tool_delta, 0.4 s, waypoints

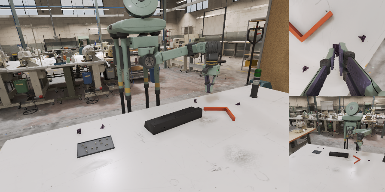R 382 320 952, 1 100 0, -67 0 74, 8. Base. Camera 429, -2 34 94, 100 6 0

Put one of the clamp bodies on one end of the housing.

R596496495499500428497
